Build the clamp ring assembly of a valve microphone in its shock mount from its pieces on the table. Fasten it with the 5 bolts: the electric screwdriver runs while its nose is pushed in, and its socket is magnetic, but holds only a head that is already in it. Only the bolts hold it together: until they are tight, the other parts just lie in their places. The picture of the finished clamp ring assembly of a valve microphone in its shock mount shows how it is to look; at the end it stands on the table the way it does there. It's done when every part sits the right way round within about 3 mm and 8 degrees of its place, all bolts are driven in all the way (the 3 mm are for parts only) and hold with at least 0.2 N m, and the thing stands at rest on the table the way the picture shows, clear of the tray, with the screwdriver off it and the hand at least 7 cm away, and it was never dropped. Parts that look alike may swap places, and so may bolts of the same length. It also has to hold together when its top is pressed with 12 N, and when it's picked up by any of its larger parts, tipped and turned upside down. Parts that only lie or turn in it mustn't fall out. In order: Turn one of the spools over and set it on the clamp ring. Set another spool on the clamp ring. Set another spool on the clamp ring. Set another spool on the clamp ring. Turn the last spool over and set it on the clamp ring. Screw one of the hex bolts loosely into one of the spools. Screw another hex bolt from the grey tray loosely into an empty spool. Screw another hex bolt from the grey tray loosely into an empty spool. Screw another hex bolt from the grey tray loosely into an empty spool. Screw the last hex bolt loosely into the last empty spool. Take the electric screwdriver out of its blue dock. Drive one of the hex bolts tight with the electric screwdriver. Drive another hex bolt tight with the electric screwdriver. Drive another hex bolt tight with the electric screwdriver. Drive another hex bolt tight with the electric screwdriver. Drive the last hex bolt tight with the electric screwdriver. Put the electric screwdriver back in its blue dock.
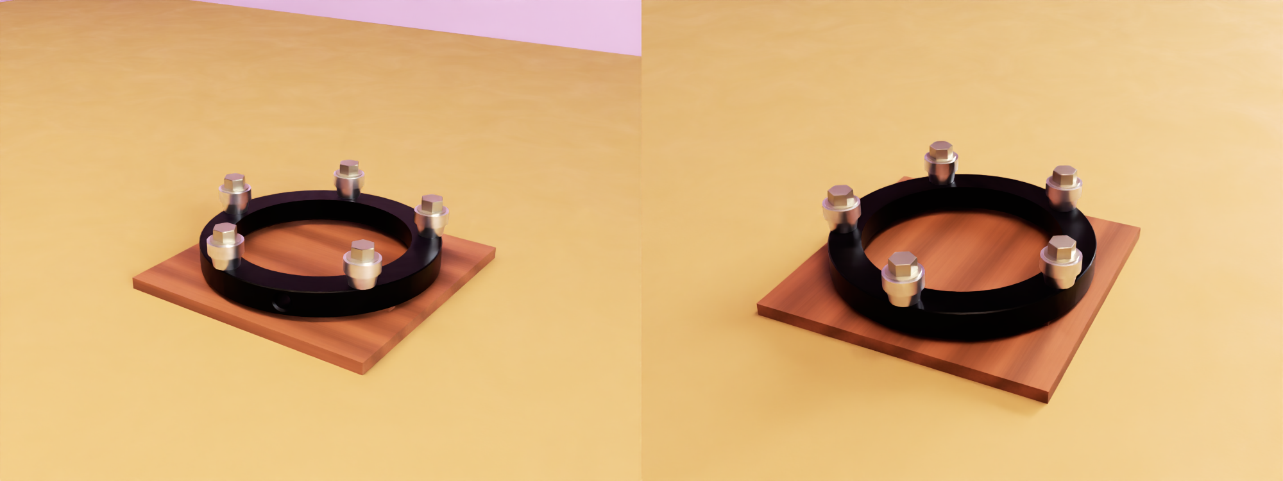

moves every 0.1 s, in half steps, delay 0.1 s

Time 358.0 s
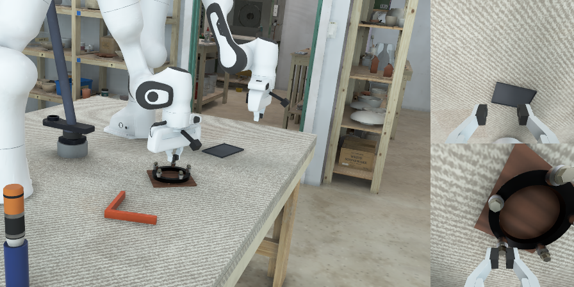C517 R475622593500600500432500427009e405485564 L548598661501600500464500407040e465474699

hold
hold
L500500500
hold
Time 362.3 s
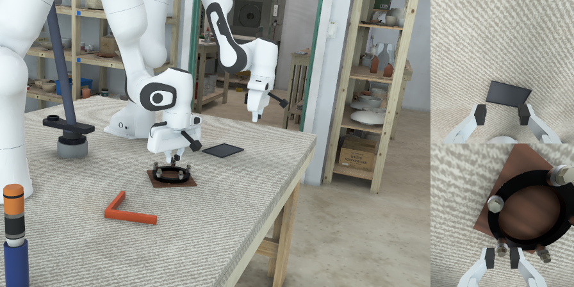C517 R474622593499600500432499427020e409485557 L545598658497600496469495405043e464474699

R499458488 L434514429477462525489
R495450464500500500500 L427516424477460529500e507504503
R491448438500502500503 L426516421478460532496
R485454418500504500500 L425516420478460534500
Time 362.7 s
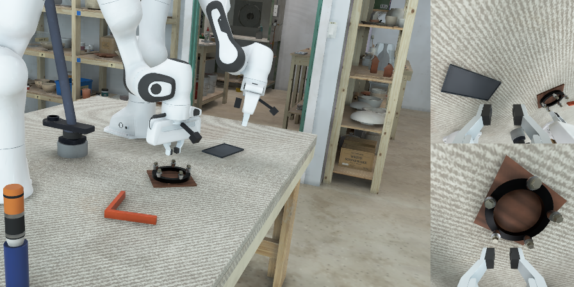C517 R474613588500600500432500427023e404480553 L531602643482596477499477403024e465474698

R481458403 L425516420480460537495e533516520
R480460402500504500500 L426516421481462540500
R481460403499504502503 L426516421482464543495
R482462401499504502500 L425518420484466543500
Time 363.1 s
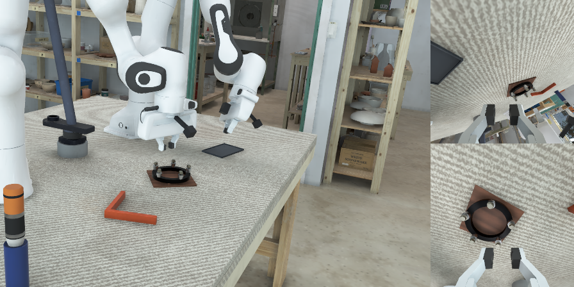C517 R470604569501600500430501428026e394473542 L515605626468584457534468411014e471477702

R483462399 L425518419485468546495
R483460399499504502500 L427518420487470547500
R483460399499504502504 L428518422489472548500
R482458401497504501500 L429518425490474549500
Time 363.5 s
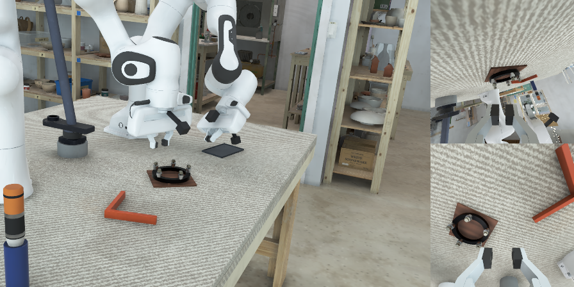C517 R466596548500600501429501430030e382469532 L500609609454566440563477426008e485487706

R480460400497504501500 L432520428492478545492
R482460401500504500500 L440522434493482539500e570590502
R482460401500504500504 L450530446495488531500
R482458401499504502500 L463538461495492520500
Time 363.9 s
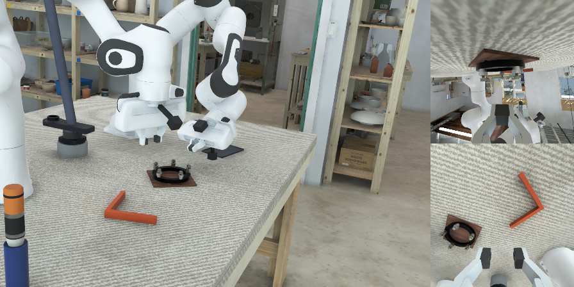C517 R462588527500600501427501431034e369467525 L486613594446547430578496437000e500503706

R482458401499504502500 L475542473498496510500
R482458401497504501500e453506482 L487540485
R480458400497504501503 L493528490
R481458398500504500500
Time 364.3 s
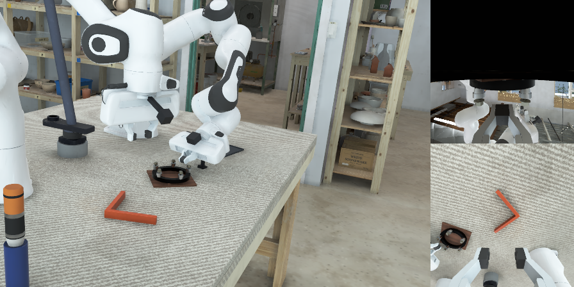C517 R459580510500600500426500433034e358468521 L482621589445542428579501439000e508517703

R481460398500504500500 L500502500
R481458398497504501500
R482458401497504501504
R482458401500504500500
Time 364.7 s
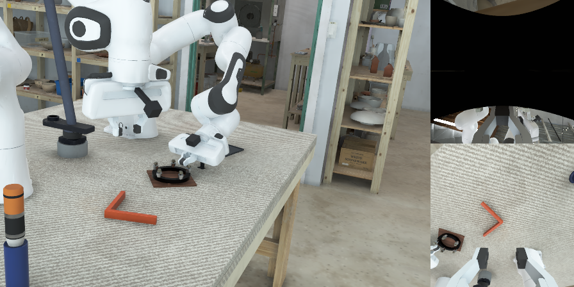C517 R454570486500600500424500435041e352469519 L481622589445542428580500439000e509519703

R480460400499504502500
R479460399497504501500
R476464400497506501504e504500491
R471468402
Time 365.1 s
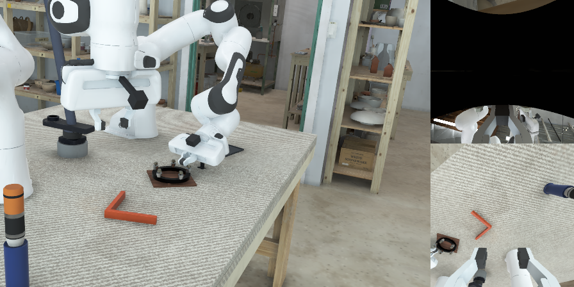C517 R450562465500600500422500437045e351470519 L481622589445542428580500439000e509518703

R463474405500504500500
R456478406500504500500
R445486410500504500504
R437498417497504501500
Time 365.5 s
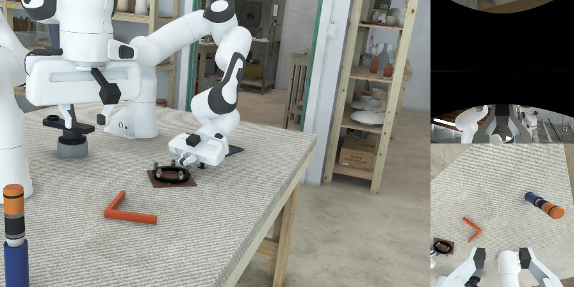C517 R442557445500600501421501439049e352470517 L481622589445542428580500439000e509518703

R427510426497506501500
R424518436
R428528446500504500503e493502492
R440540459
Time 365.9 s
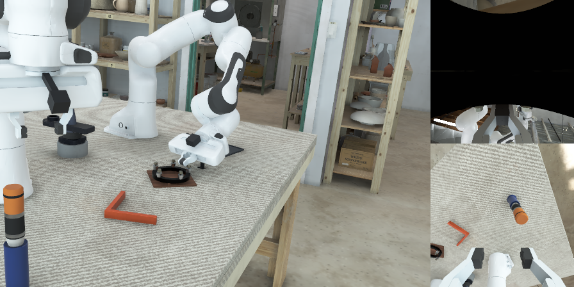C517 R427559430500600500419500441052e353470517 L481622589445542428580500439000e509518703

R458544472
R482542487
R497530496
R502516501
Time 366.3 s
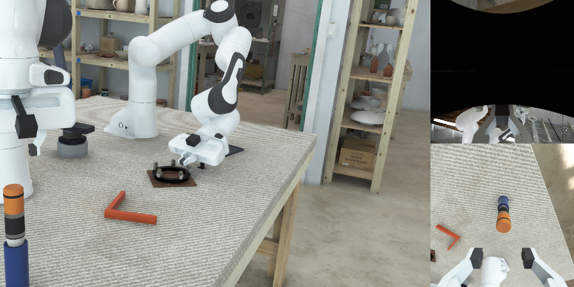C517 R419568425500600501419501442052e355470514 L481622589445542428580500439000e509518703

hold
hold
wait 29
L500502500
L500508500
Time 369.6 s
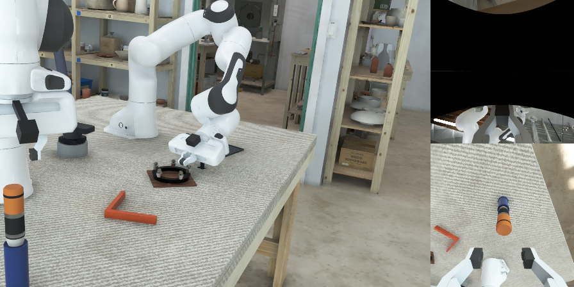C517 R419569425500600500419500442052e356470514 L481622589445542428580500439000e509518703

L500510500
L500510500
L500508500
L500508500
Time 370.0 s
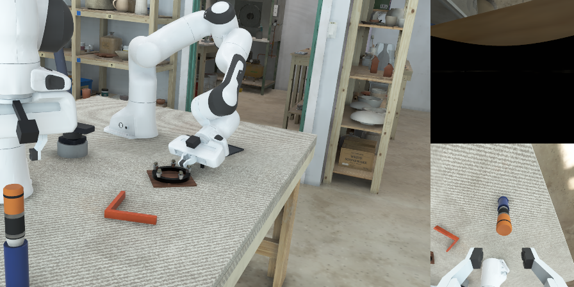C517 R419569425500600500419500442052e356470514 L482624589445542428580500439000e509520702

L500506500
hold
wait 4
L500506500
hold
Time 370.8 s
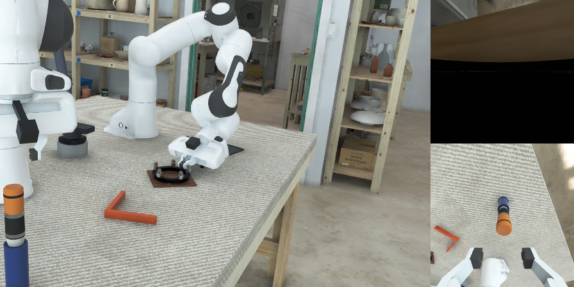C517 R419569425500600500419500442052e356470514 L481625589445542428580500439000e509521702

L500508500
hold
hold
hold
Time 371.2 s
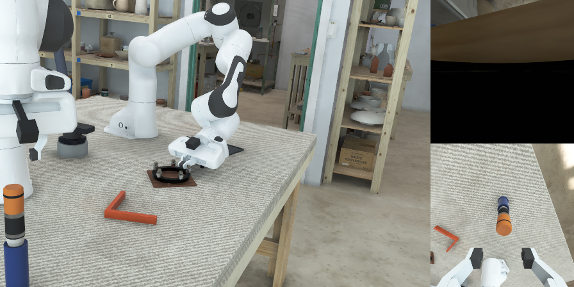C517 R419569425500600500419500442052e356470514 L481625589445542428579500439000e510521702

hold
hold
hold
hold
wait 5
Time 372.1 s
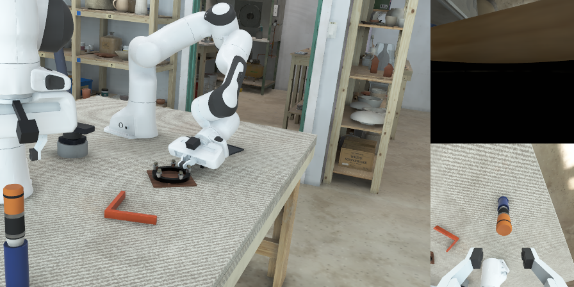C517 R419569425500600500419500442052e356470514 L481625589445542428579500439000e510521702

hold
R500506500500500500503
R498518499
R499534497500500500496
R499546497
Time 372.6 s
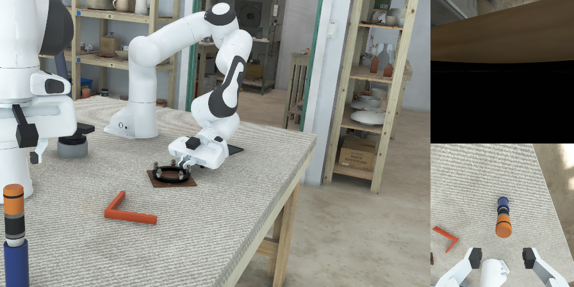C517 R419571425500600500419500442055e357469514 L481625589445542428579500439000e510521702

R497550496
R496544498
R498534499
R500528500
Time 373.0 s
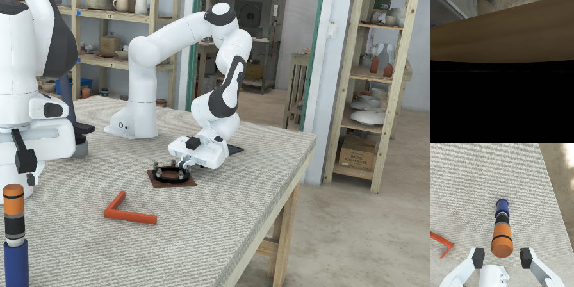C517 R419580424500600500419500442048e366469512 L481625589445542428579500439000e510521702

R500526500
R500522500
R500516500
R500510500
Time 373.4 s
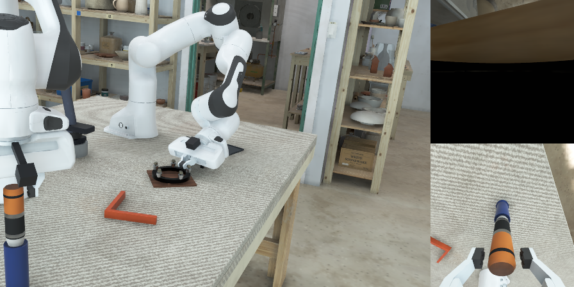C517 R419585424500600500419500442048e373470512 L481625589445542428579500439000e510521702

hold
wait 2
R501500498500500500460
R500500500500500500460
R500500500500500500460
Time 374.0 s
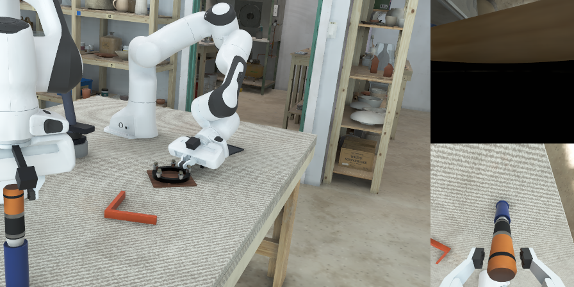C517 R419586424500600500419500442048e375470512 L481625589445542428579500439000e510521702

R500500500500500500460
hold
L501510503
R500500500
L501508503
hold
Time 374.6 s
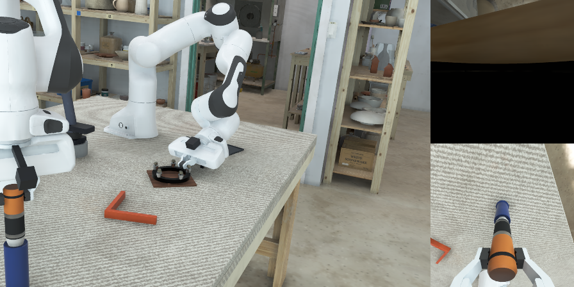C517 R419586424500600500419500442032e375470512 L481625589445542428579500439000e510521702

hold
L500508500
hold
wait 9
R500490500
